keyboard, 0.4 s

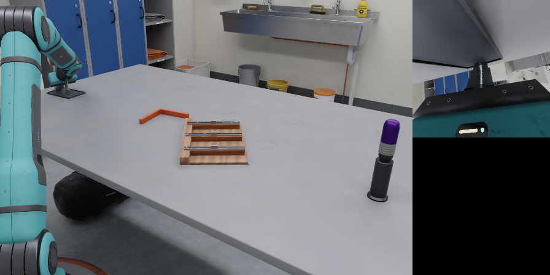R -673 506 1698, -51 64 58, -75 0 -66, 6. Base. Camera 526, 0 41 91, 100 1 0

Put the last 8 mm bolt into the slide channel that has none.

> d31 r29 s23 k6 e5 j2 x6
